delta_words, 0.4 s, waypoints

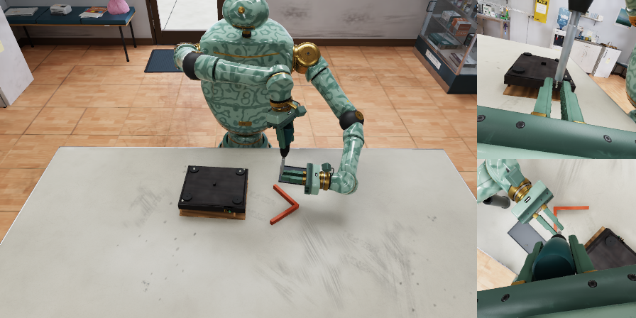R 156 707 853, 18 97 -16, -66 0 -75, 37. L 166 865 852, -98 1 19, 19 0 98, 14. Base. Camera 991, 0 68 74, 100 0 0

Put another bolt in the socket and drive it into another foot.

R left 5 close 10 L right 28 down 7 away 17 tipaway 4 ccw 1 tipright 13 B500500500
